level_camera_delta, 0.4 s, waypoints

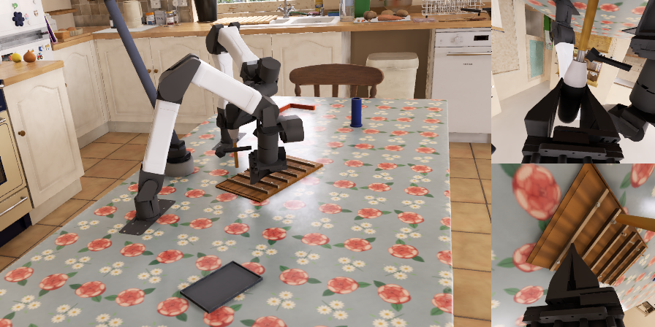R -24 597 1315, -5 93 37, -12 -37 92, 0. L -74 439 1373, -68 16 -72, 73 -2 -69, 36. Camera 1389, -3 38 92, 100 7 0

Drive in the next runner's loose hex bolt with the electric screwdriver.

R500500500500500500500 L526494520501487500490
